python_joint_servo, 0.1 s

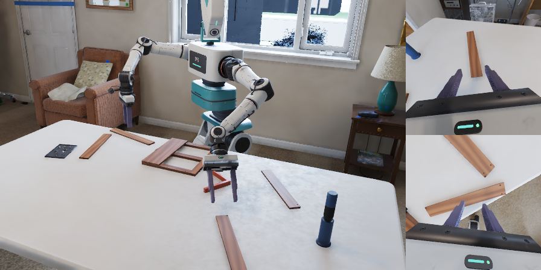R joints 102 11 -123 75 -69 65 55, 523 -72 69, -1 0 -100, 0 -100 0, 53. L joints 70 83 -99 72 -144 48 95, 427 814 70, 27 73 -63, 94 -34 0, 70. Torso joints 330. Base. Camera 1023 1778 767, -43 -82 -37, -89 45 3
right.servo_j([1.781, 0.200, -2.141, 1.308, -1.200, 1.139, 0.968])
right.gripper.move(0.053)
left.servo_j([1.227, 1.446, -1.735, 1.249, -2.516, 0.839, 1.661])
left.gripper.move(0.070)
torso.move(0.330)
base.move(0.000, 0.000, 0.000)

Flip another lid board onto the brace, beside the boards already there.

right.servo_j([1.779, 0.200, -2.143, 1.307, -1.202, 1.136, 0.968])
left.servo_j([1.216, 1.411, -1.754, 1.211, -2.589, 0.839, 1.749])
torso.move(0.332)
